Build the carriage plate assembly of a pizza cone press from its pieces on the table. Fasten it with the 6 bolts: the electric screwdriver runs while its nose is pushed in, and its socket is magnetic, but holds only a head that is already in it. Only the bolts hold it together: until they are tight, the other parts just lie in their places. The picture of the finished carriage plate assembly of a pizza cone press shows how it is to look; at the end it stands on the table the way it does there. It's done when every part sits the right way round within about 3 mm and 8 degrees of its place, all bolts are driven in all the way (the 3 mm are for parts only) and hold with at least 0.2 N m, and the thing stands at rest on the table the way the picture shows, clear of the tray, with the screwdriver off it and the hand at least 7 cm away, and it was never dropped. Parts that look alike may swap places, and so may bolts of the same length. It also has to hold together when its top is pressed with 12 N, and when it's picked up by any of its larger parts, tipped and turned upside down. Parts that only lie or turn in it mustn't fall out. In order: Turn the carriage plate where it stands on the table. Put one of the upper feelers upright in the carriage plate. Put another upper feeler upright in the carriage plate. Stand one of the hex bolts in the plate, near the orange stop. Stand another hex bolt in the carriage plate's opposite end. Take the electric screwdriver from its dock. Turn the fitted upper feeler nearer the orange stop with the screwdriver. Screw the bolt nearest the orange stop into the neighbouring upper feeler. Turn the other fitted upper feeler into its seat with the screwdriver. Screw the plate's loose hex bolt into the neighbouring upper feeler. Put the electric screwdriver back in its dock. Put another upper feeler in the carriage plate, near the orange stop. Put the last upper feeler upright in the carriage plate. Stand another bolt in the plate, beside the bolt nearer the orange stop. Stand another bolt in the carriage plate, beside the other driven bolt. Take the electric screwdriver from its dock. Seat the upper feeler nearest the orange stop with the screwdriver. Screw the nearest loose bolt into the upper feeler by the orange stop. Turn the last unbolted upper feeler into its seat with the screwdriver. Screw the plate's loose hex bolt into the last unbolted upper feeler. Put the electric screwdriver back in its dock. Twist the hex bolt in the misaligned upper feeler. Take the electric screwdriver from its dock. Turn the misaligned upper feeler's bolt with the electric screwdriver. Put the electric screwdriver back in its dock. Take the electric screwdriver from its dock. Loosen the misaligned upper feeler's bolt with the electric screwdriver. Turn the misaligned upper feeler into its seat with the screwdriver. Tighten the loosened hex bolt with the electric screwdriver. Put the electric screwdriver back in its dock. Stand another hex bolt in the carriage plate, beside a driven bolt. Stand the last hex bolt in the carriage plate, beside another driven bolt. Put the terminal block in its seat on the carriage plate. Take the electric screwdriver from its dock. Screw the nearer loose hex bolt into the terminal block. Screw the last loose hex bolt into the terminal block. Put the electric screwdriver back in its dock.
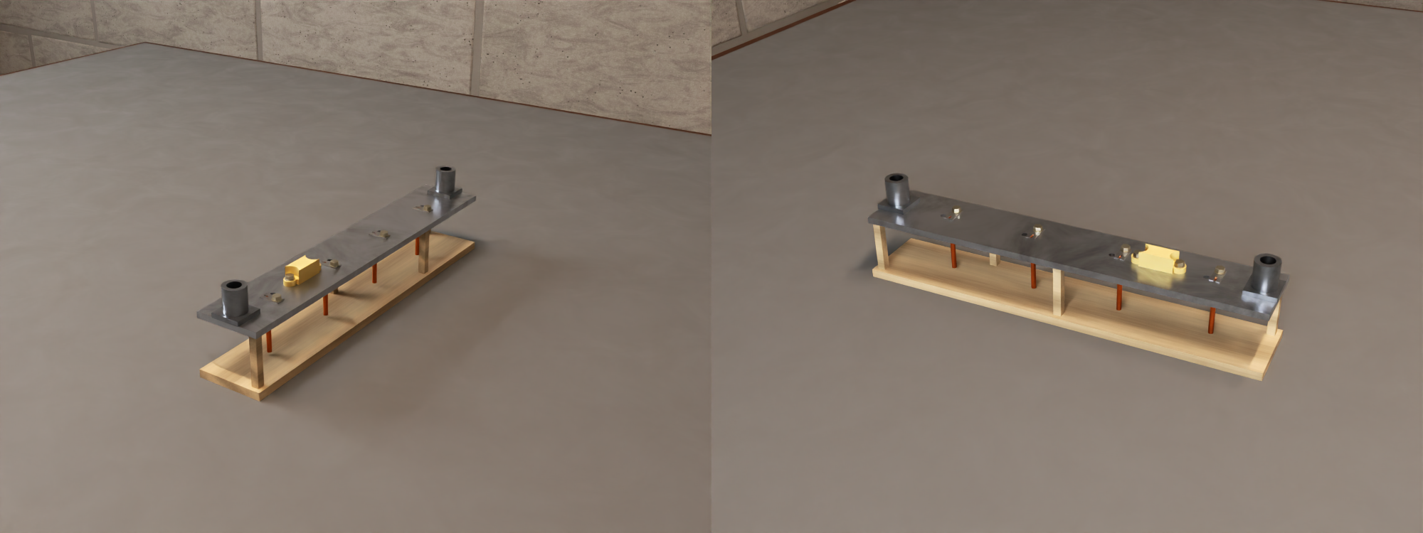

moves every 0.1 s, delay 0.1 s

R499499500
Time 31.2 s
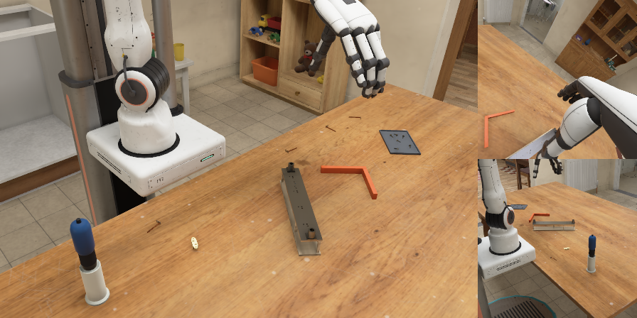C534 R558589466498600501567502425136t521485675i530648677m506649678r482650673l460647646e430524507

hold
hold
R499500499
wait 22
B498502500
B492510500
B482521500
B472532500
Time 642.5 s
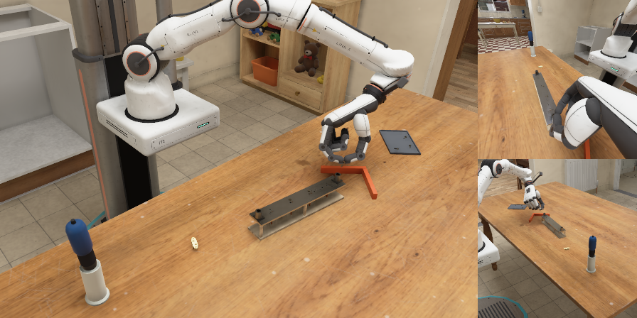C534 R566657478502585448400506507000t525556654i527577656m509562597r486558586l470557578e508570537

B507438498
B507442498
B506446499
B505451499
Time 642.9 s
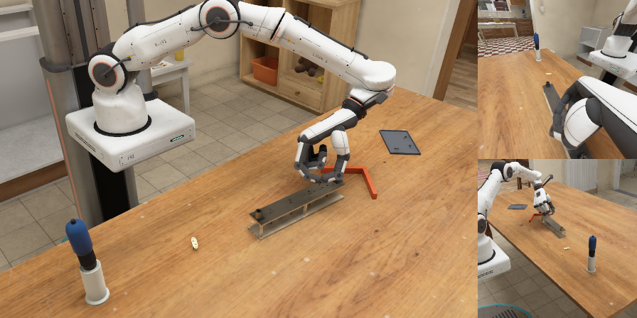C534 R548657457502585448401506508000t525556654i527577656m509562597r486558586l470557578e489570515

B505456499
B505462500
B504467500
B503474499
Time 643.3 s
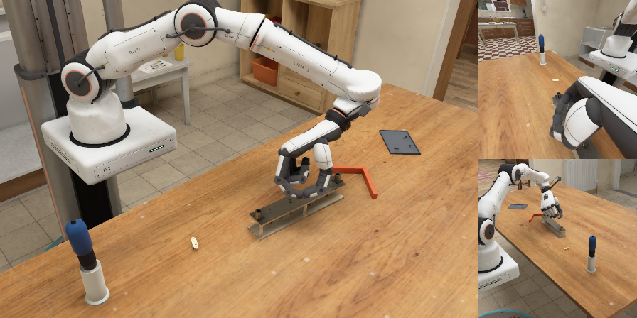C534 R536657444501585448401507508000t525556654i527577656m509562597r486558586l470557578e476570500

B502482499
B501489500
hold
hold
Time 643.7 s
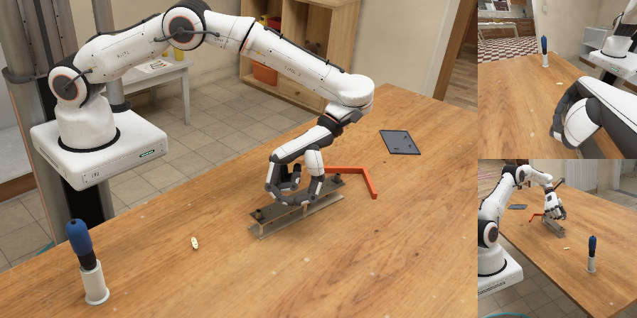C534 R530657437501585448401507508000t525556654i527577656m509562597r486558586l470557578e470570493

hold
hold
hold
hold
hold
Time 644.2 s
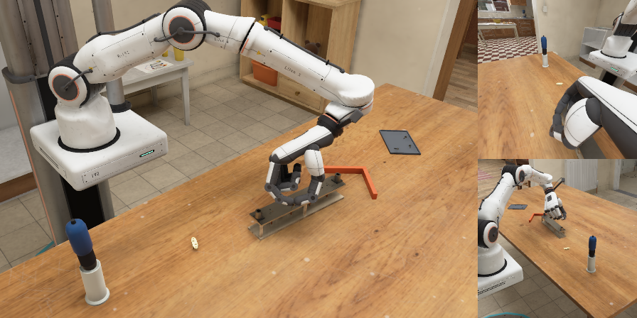C534 R530657437501585448401506508000t525556654i527577656m509562597r486558586l470557578e470570493

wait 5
R499497500
R499494500
R499492501501497501500
R499494504502491502500t500502499
R500497506503486504500
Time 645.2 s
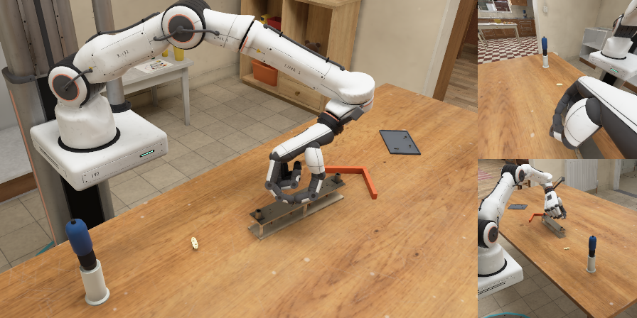C534 R531656437501585448400506507000t525556654i527577656m509562597r486558586l470557578e470569494

R500498506504484504500
R500499505504483504500
R500499505504483505500
R501499506504483505500
